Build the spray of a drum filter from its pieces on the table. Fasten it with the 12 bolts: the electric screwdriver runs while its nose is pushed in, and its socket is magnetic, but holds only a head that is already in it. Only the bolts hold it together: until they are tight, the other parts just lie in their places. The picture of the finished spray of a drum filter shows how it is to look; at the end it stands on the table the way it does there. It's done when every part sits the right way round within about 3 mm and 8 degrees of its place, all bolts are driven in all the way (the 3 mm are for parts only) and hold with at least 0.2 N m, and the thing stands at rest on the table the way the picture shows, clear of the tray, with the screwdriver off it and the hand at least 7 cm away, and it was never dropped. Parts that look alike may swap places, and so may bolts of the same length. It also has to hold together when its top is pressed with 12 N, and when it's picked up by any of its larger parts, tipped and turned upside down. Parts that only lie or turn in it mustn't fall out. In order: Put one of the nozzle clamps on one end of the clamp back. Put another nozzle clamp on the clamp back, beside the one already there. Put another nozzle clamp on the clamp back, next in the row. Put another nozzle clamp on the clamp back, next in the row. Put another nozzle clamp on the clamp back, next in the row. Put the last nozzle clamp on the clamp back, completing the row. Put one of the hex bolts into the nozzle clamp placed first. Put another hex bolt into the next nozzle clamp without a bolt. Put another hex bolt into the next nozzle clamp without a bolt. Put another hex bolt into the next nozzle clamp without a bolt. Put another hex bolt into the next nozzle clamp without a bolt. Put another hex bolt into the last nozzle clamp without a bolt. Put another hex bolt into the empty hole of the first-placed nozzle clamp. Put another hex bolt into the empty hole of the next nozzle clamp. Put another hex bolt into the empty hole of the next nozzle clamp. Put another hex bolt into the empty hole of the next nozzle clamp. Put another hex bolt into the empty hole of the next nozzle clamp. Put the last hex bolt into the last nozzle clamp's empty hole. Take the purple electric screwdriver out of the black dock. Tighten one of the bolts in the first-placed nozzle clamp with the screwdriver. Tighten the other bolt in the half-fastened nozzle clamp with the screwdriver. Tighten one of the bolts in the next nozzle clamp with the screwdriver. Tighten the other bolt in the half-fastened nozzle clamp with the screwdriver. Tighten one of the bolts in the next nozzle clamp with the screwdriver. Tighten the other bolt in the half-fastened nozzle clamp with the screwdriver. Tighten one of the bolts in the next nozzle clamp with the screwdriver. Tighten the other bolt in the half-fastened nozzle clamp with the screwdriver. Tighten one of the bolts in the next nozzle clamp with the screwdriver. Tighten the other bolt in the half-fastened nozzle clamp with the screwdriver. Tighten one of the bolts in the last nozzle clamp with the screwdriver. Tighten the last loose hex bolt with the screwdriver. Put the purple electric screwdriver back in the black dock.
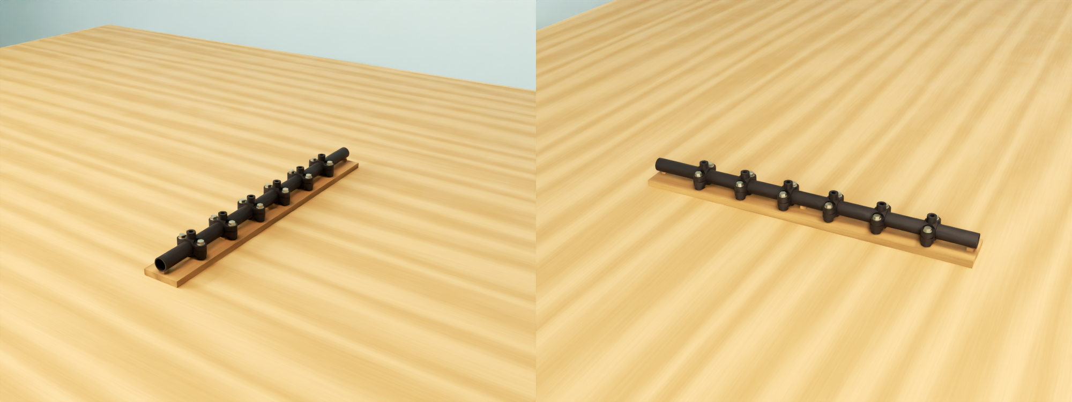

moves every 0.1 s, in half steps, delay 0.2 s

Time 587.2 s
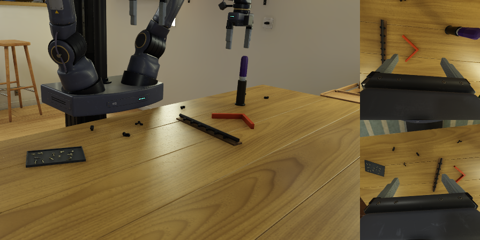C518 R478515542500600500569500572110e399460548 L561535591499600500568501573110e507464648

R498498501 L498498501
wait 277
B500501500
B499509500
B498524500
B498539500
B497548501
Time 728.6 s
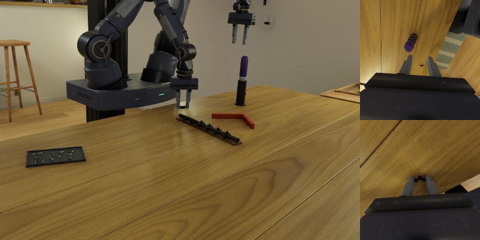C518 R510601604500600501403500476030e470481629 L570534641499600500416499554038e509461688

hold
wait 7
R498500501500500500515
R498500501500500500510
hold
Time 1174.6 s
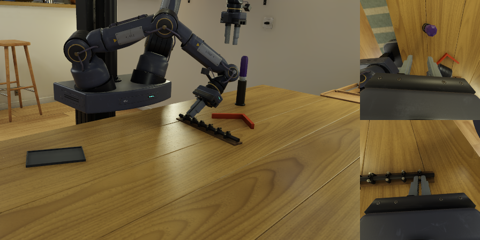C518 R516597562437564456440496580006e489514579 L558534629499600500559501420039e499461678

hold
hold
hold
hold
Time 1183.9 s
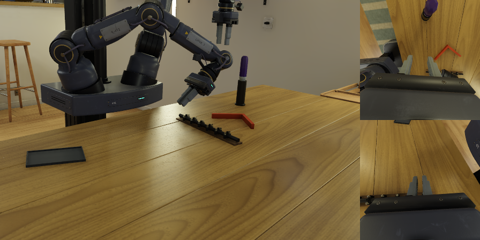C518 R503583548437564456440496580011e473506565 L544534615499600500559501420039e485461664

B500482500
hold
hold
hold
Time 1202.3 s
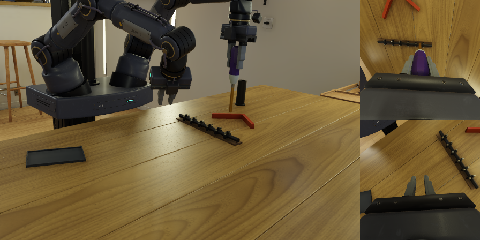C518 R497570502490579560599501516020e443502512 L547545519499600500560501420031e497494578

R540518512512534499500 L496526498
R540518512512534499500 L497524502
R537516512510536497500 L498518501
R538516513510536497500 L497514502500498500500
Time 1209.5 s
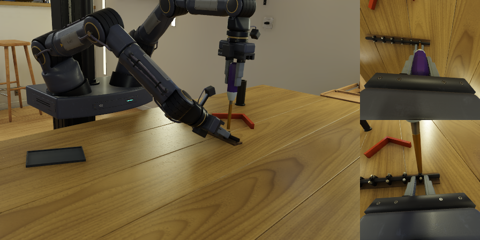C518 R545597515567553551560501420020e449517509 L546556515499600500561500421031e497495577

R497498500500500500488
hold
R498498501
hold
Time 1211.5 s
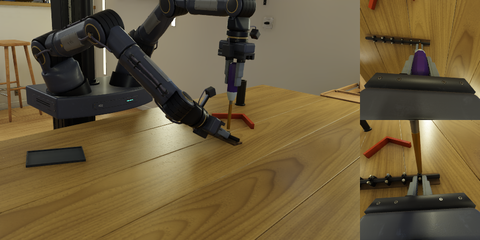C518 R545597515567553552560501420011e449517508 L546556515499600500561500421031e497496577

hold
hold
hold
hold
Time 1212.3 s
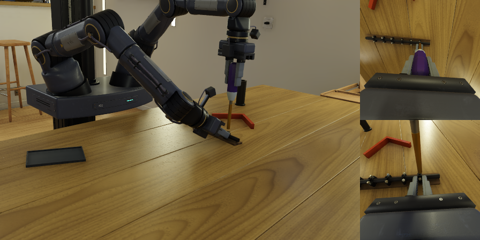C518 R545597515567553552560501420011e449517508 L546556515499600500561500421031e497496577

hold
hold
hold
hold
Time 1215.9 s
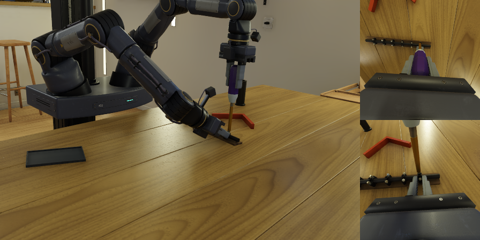C518 R545597515567553552560501420011e449517508 L547558517499600500561500421031e497494578

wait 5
L497500502
L497504502
L498506501
L498508501
L498508501
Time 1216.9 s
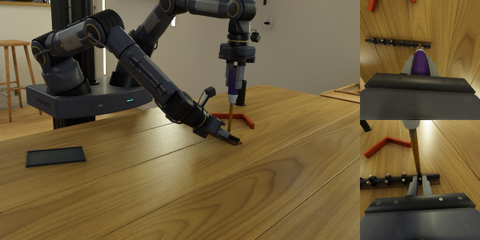C518 R545597515568553552560501420011e449517508 L547558517499600499561500421031e497494578

hold
L497508502
hold
L497506502
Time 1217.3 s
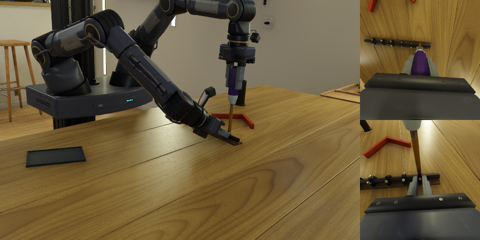C518 R545597515568553552560501420011e449517508 L547559517500600499561500421031e497494577

hold
L500506503
hold
L498508501
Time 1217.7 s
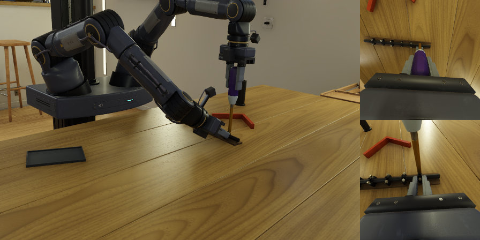C518 R545597515568553552560501420011e449517508 L547559517500600499561500421031e497494577

hold
hold
hold
L500508503
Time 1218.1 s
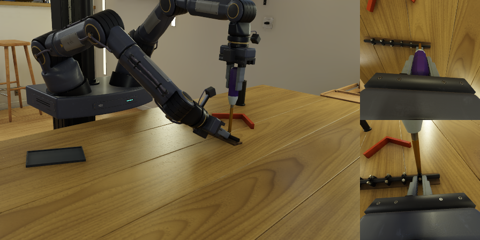C518 R545597515568553552560501420011e449517508 L547559517499600500561500421031e497495577

hold
hold
hold
hold
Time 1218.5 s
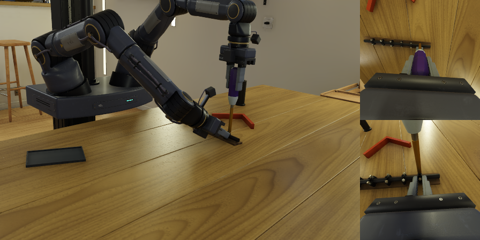C518 R545597515568553552560501420011e449517508 L548560517499600499561500421031e498495577

L497508502
hold
hold
hold
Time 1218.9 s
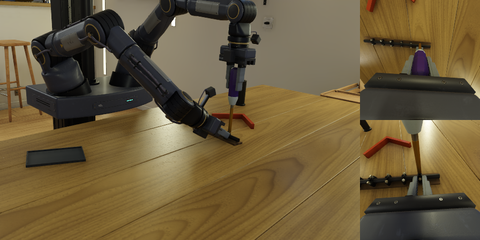C518 R545597515568553552560501420011e449517508 L547560517499600499561500421031e497495577

L498508501
hold
hold
hold
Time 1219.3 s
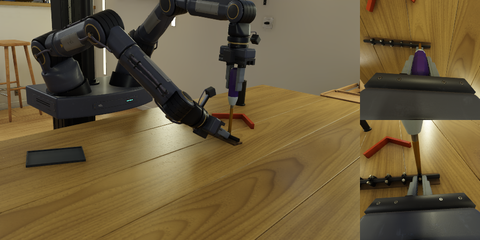C518 R545597515568553552560501420011e449517508 L547560517499600500561500421031e497495577

L500508503
hold
hold
hold
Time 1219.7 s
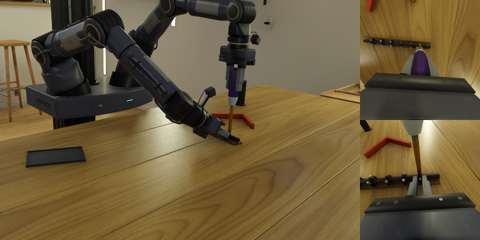C518 R545597515568553552560501420011e449517508 L548560517499600500561500421031e498495577

L497508502
hold
hold
hold
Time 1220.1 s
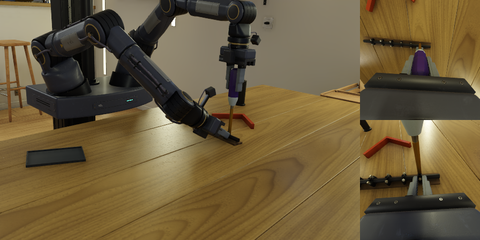C518 R545597515568553552560501420011e449517508 L547560517499600499561500421031e497495577

L498508501
hold
hold
hold
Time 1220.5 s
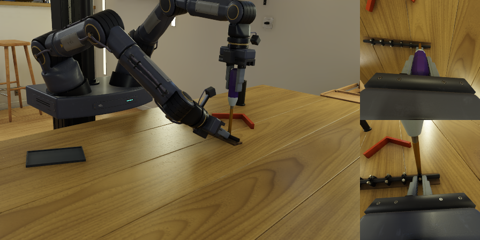C518 R545597515568553552560501420011e449517508 L547560517499600500561500421031e497495577

L500508503
hold
hold
hold
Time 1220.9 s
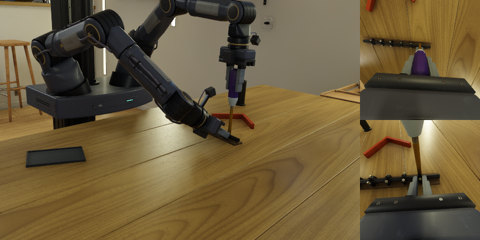C518 R545597515568553552560501420011e449517508 L548561517499600500561500421031e498495577

L497508502
hold
hold
hold
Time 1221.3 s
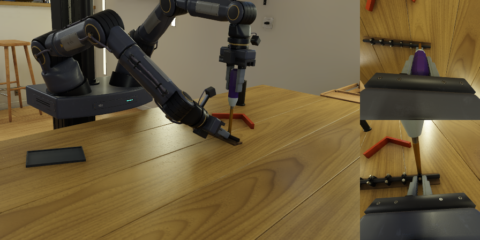C518 R545597515568553552560501420011e449517509 L548561517499600499561500421031e497495577

hold
hold
L498508501
hold
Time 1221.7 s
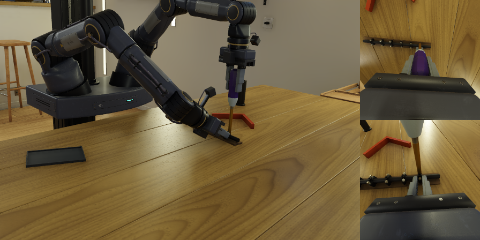C518 R545597515568553552560501420011e449517509 L547561517499600499561500421031e497495577

hold
hold
hold
Le571506549
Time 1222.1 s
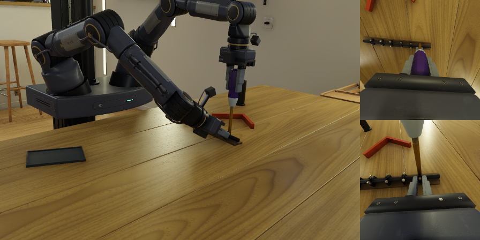C518 R545597515568553552560501420011e449517509 L548561517499600500561500421031e497495577

hold
hold
L501506504
hold
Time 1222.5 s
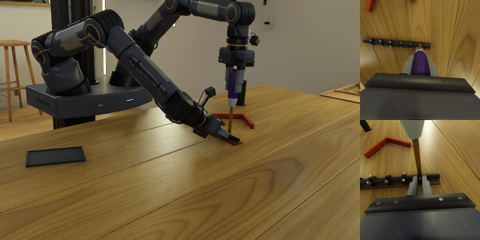C518 R545597515568553552560501420011e449517508 L547561517500600500561500420031e506495583

hold
hold
hold
hold
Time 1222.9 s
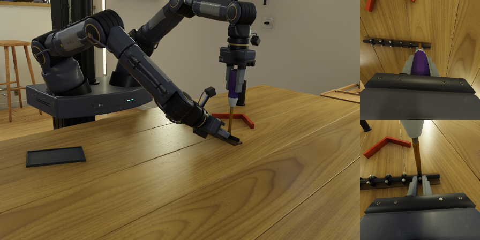C518 R545597515568553552560501420011e449517508 L548561517499600500561500421031e506495584

hold
hold
hold
hold
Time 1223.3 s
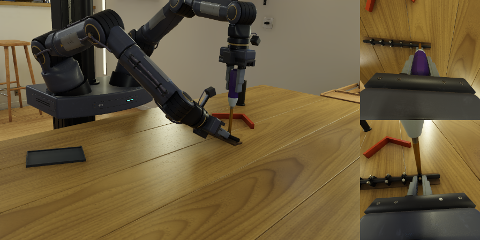C518 R545597515568553552560501420011e449517508 L548561517499600500561500421031e506495584

hold
hold
hold
hold
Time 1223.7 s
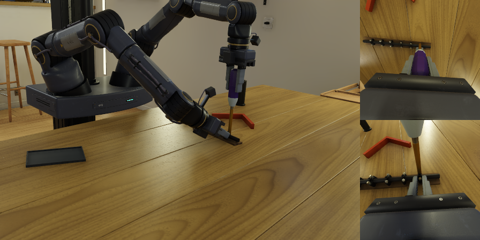C518 R545597515568553552560501420011e449517508 L548561517499600500561500421031e506495584

hold
hold
hold
hold
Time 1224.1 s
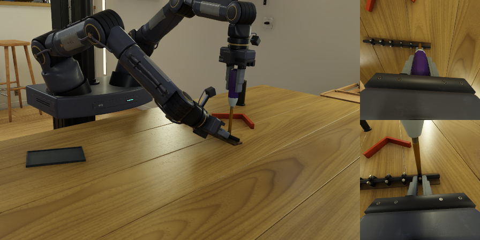C518 R545597515568553552560501420011e449517508 L548561517499600500561500421031e506495584

hold
hold
hold
hold
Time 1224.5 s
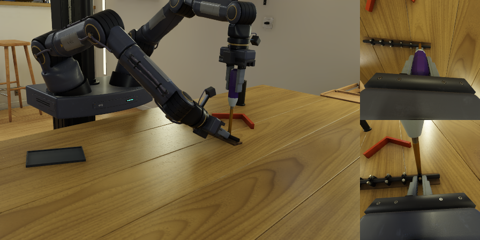C518 R545597515568553552560501420011e449517508 L548561517499600500561500421031e506495584

hold
hold
hold
hold
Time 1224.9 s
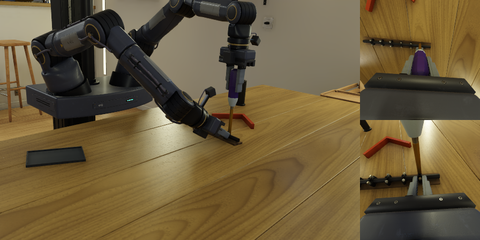C518 R545597515568553552560501420011e449517508 L548561517499600500561500421031e506495584

hold
hold
hold
hold
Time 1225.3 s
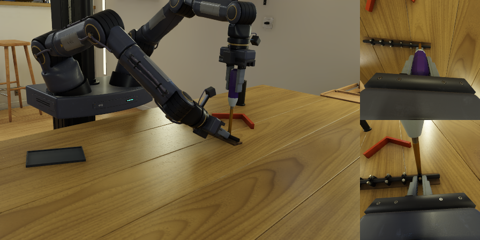C518 R545597515568553552560501420011e449517508 L548561517499600500561500421031e506495584

hold
hold
hold
hold
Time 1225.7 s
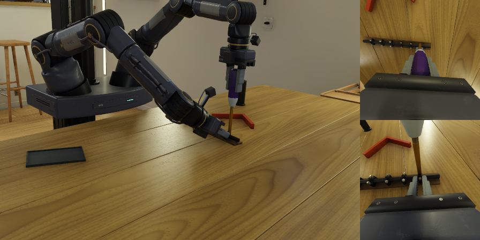C518 R545597515568553552560501420011e449517508 L548561517499600500561500421031e506495584

hold
hold
hold
hold
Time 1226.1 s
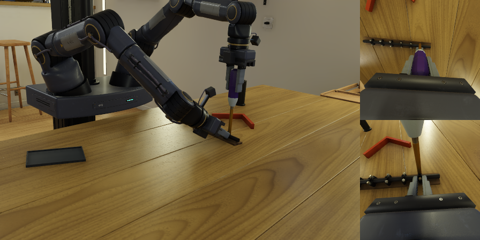C518 R545597515568553552560501420011e449517508 L548561517499600500561500421031e506495584

hold
hold
hold
hold
hold
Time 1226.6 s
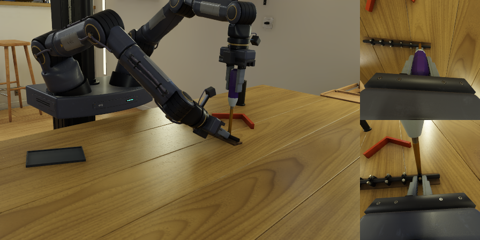C518 R545597515568553552560501420011e449517508 L548561517499600500561500421031e506495584

hold
hold
hold
hold
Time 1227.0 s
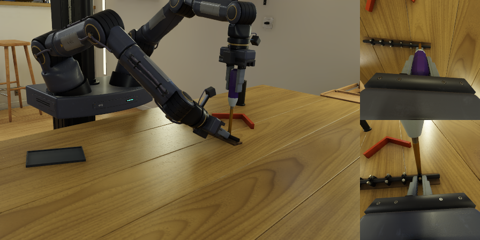C518 R545597515568553552560501420011e449517508 L548561517499600500561500421031e506495584

hold
hold
hold
hold
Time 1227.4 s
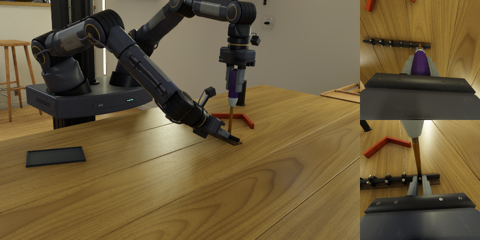C518 R545597515568553552560501420011e449517508 L548561517499600500561500421031e506495584

hold
hold
hold
hold
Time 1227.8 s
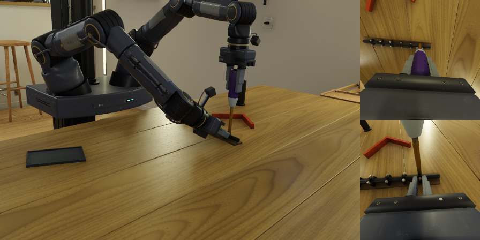C518 R545597515568553552560501420011e449517508 L548561517499600500561500421031e506495584

hold
hold
hold
hold
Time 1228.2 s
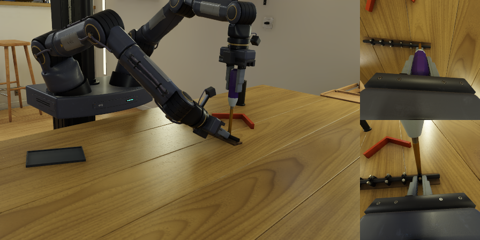C518 R545597515568553552560501420011e449517508 L548561517499600500561500421031e506495584

hold
hold
hold
hold
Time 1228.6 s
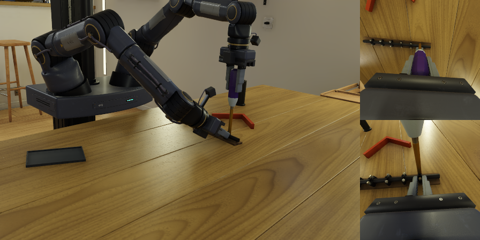C518 R545597515568553552560501420011e449517508 L548561517499600500561500421031e506495584

L497504502
L497498502
L498486501
R497502502 L498478501
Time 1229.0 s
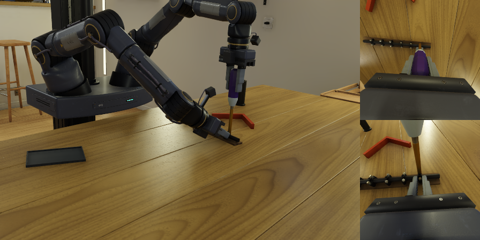C518 R545597515568553552560501420011e449517508 L547560517500600500561500421031e506495584

R497500502 L497472502
R497498502498500501509 L497478502
hold
hold
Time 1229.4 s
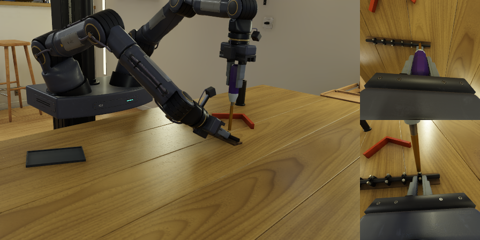C518 R545597515567553551560501420011e449517509 L548556517499600500561500421031e506495584

hold
hold
hold
R497498500
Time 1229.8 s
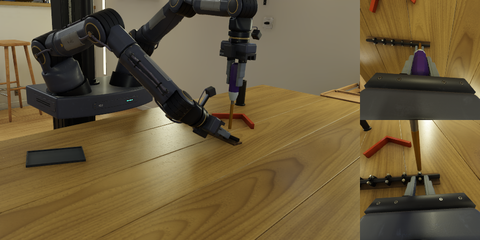C518 R545597515567553551560501420020e449516509 L548556517499600500561500420031e506495584

R492494496
R487490493
R481486492
R473484498
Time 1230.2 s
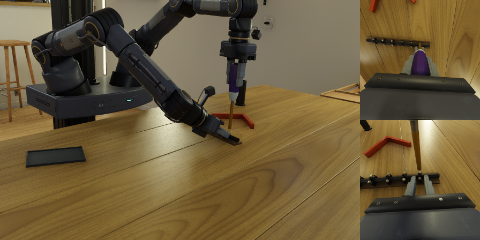C518 R543596514567553551560501420020e448515508 L548556517499600500561500420031e506495584

R466488521
R465496540e486472501
R476502541
R492508535 L498496501
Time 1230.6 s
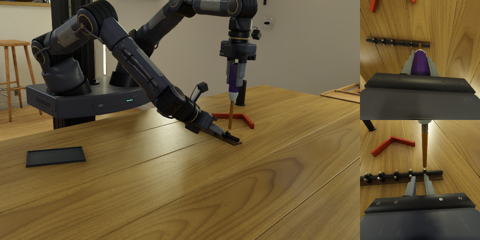C518 R537594518567553551560501420020e443509507 L548556517499600500561501420031e506495584

R506510523 L493496498
R512512516 L487496493
R510508510 L476496486
R506504508 L471496482
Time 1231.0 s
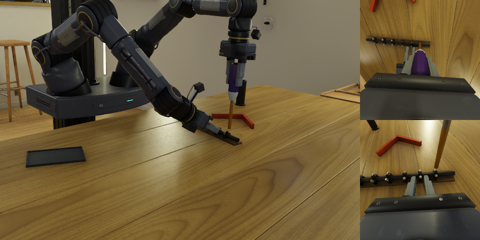C518 R537597523567553551560501420020e444509508 L546556516499600500561501420031e505495583

L475496487
L485496494
hold
R498500501
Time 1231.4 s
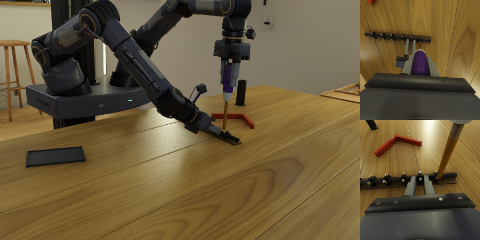C518 R538598524567553551560501420020e445510508 L542556513499600500561500420031e503495581

R498500501500500500489
hold
hold
hold
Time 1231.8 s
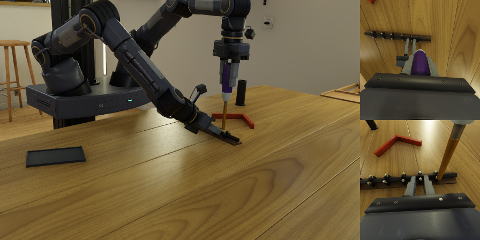C518 R538598524567553551560501420012e445510508 L542556513499600500561501420031e503495581

hold
R498500501500500500497
R498502501
hold
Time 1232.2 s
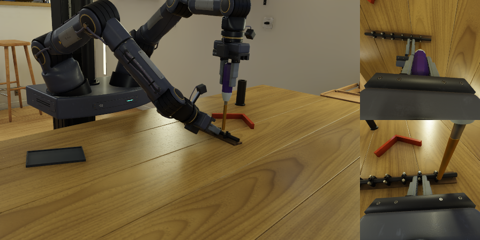C518 R538598524567553551560501420011e445510508 L542556513499600500561501420031e503495581

hold
hold
hold
hold
